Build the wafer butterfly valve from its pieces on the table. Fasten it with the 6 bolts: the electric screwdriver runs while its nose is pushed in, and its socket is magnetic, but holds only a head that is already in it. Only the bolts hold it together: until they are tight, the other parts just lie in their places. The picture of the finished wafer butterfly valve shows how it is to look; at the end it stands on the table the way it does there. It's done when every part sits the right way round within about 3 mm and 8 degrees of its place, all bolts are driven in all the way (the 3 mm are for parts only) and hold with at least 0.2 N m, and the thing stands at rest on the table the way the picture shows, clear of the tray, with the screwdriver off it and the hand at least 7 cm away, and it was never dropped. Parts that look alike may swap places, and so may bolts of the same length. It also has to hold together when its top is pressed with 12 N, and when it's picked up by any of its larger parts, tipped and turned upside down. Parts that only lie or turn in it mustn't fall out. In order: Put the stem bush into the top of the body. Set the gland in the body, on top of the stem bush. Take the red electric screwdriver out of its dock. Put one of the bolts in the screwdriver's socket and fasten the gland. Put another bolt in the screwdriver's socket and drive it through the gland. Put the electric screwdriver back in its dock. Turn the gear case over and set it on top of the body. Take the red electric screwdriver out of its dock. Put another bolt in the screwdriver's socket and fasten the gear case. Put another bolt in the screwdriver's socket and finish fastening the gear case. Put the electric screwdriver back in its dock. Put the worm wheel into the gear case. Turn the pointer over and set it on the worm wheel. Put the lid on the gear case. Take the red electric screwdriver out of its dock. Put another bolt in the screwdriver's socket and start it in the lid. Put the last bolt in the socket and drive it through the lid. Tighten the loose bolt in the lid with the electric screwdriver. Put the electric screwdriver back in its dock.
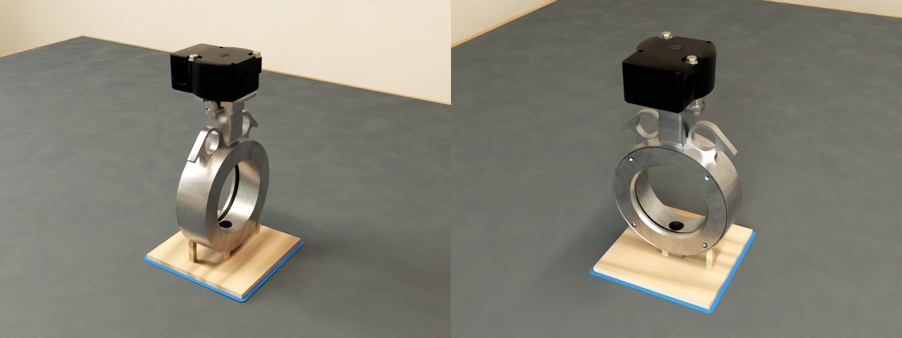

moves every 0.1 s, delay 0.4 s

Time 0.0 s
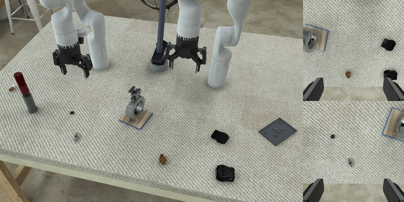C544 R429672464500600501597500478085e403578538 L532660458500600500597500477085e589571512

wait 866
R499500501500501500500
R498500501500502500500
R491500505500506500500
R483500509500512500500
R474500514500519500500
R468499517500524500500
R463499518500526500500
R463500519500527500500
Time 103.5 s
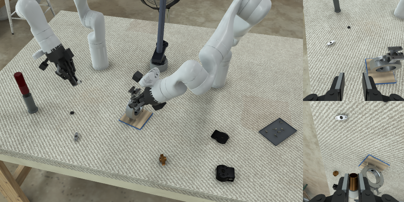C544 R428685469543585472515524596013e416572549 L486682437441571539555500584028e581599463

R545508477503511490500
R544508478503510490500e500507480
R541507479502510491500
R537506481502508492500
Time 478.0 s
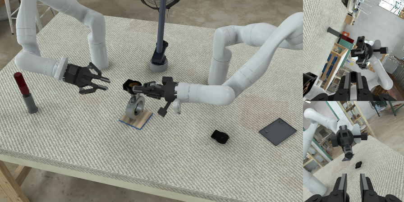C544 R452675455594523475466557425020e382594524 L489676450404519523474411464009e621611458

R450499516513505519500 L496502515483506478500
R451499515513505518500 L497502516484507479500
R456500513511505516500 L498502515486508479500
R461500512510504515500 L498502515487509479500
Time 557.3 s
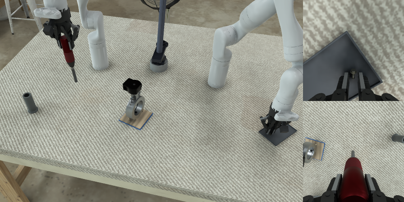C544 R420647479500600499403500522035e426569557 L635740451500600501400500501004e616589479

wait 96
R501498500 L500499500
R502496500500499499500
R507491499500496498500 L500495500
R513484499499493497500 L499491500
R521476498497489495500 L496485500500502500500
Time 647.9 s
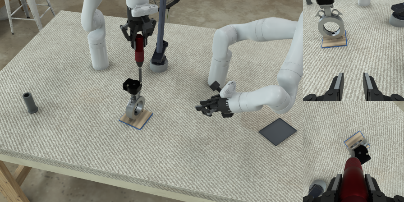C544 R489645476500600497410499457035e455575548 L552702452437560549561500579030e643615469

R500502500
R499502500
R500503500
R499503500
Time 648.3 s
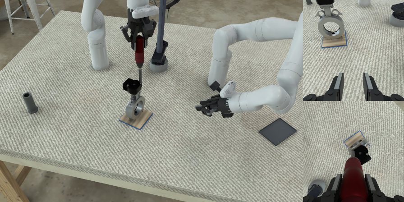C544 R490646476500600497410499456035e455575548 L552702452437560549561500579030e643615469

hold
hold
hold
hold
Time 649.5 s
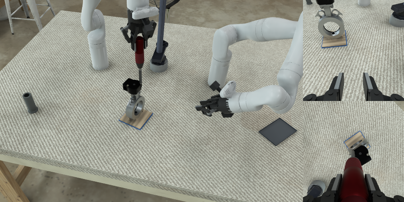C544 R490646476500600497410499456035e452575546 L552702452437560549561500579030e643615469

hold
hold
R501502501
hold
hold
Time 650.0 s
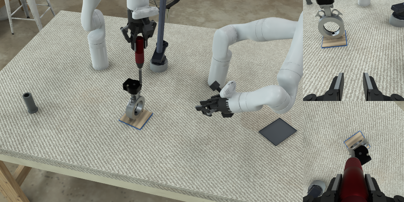C544 R490646476500600497410499456035e453575547 L552702452437560549561500579030e643615469

hold
hold
hold
hold
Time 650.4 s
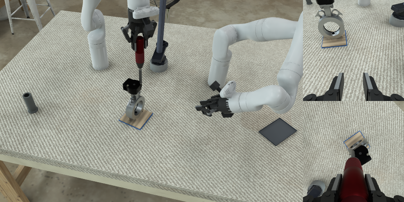C544 R490646477500600497410498456035e453575547 L552702452437560549561500579030e643615469

R500501501
R499500500
R498500500
hold
R499500501
R499500501
hold
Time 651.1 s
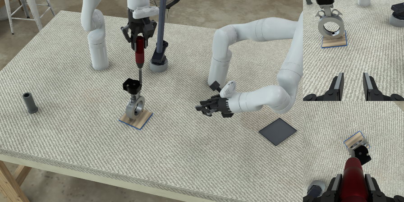C544 R490646476500600497410499456035e452574547 L552702452437560549561500579030e643615469

R499500501
hold
hold
hold
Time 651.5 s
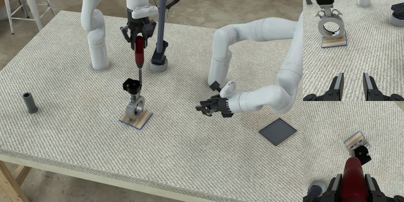C544 R489646477501600497410499456035e452574547 L552702452437560549561500579030e643615469

hold
R500502499
R501504498
R501506498
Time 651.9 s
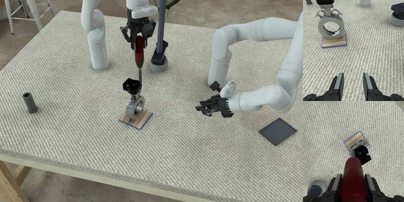C544 R489646477501600497410499456035e452574547 L552702452437560549561500579030e643615469

R500506499
hold
R500505500
R500506500
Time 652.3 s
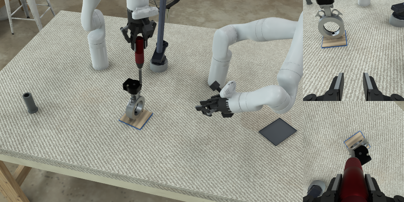C544 R490647476500600497410499456035e452574547 L552702452437560549561500579030e643615469

hold
hold
hold
R500506500
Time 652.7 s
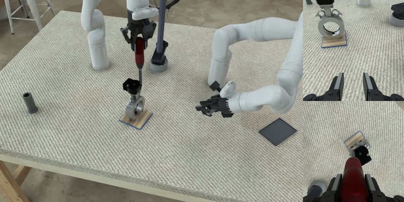C544 R490647476500600497410499456035e452574547 L552702452437560549561500579030e643615469

hold
hold
R500506499
hold
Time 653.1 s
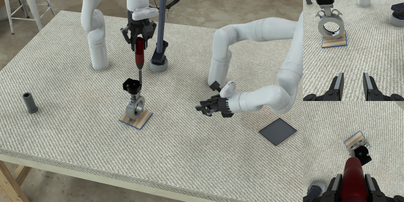C544 R490647476500600497410499456035e452574547 L552702452437560549561500579030e643615469

hold
R500506500
hold
hold
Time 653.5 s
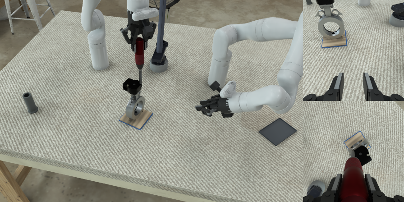C544 R490648476500600497410499456035e452575547 L552702452437560549561500579030e643615469

hold
R500506500
hold
R500506500
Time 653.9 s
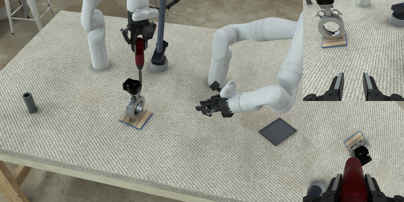C544 R490648476500600497410499456035e452574547 L552702452437560549561500579030e643615469

hold
hold
R500506500
hold
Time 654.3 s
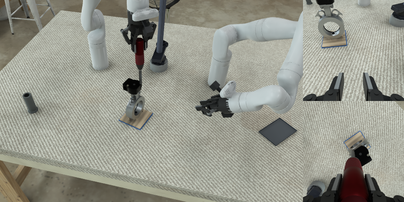C544 R490648476500600497410499456035e452574547 L552702452437560549561500579030e643615469

hold
R500506500
hold
hold
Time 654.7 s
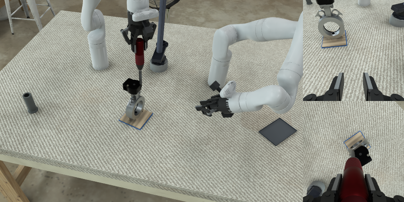C544 R490648476500600497410499456035e452574547 L552702452437560549561500579030e643615469

hold
hold
R500506500
hold
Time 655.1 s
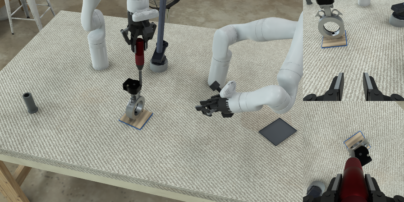C544 R490648476500600497411499455035e452574547 L552702452437560549561500579030e643615469

hold
hold
hold
Re480500486
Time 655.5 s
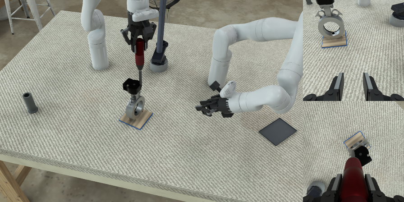C544 R490648476500600497410499456035e452574547 L552702452437560549561500579030e643615469

hold
hold
R499506499
hold
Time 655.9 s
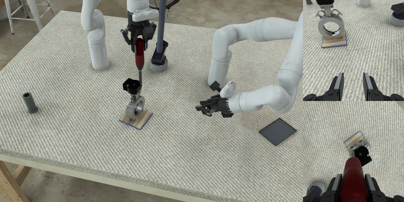C544 R490648476500600497410499456035e451574546 L552702452437560549561500579030e643615469

hold
hold
hold
hold
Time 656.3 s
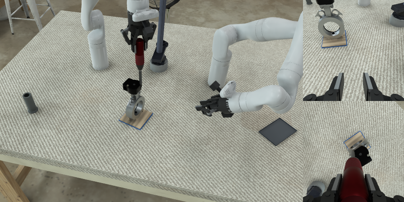C544 R490648476500600497410499456035e447574543 L552702452437560549561500579030e643615469

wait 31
R499504500
R499501500
R499496500
R498491499
R495486499500499500500
R484482496500494500500
R476486493500490500500
R472496492500489500500
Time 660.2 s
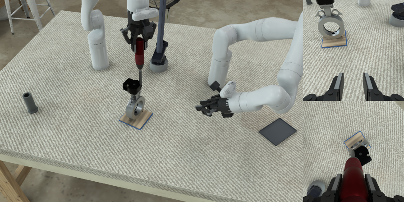C544 R490647476500600497410499456035e447574543 L552702452437560549561500579030e643615469

R475503493500490500500
R484506496500493500500
R493505498
R499503499
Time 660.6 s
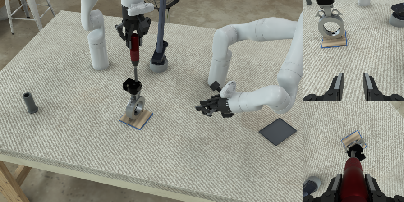C544 R482642474500600498415499447035e443574543 L552702452437560549561500579030e643615469

R499501500
hold
hold
hold
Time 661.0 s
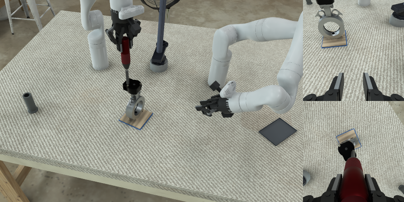C544 R476645472501600498420499440035e441573544 L552702452437560549561500579030e643615469

hold
R500499500500499500500
hold
hold
hold
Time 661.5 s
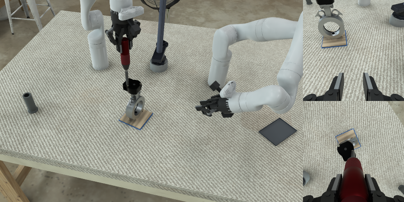C544 R476645472501600498420499440035e441573544 L552702452437560549561500579030e643615469

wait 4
R501501500
R501504500
R501506500
R500506500
R500507499
